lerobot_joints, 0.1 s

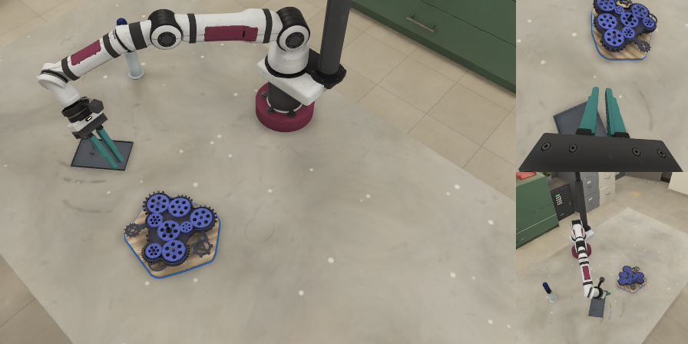R joints 33 73 40 -6 109 6, 470 -162 67, -2 59 -81, 98 15 8, 12. Camera 731 574 1024, -42 -39 -82, -68 73 0
{"j1.pos": 32.7, "j2.pos": 73.5, "j3.pos": 40.0, "j4.pos": -6.2, "j5.pos": 108.7, "j6.pos": 5.8, "grip.pos": 15}

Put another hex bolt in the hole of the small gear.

{"j1.pos": 30.8, "j2.pos": 71.0, "j3.pos": 41.1, "j4.pos": -14.7, "j5.pos": 96.1, "j6.pos": 7.8, "grip.pos": 19}
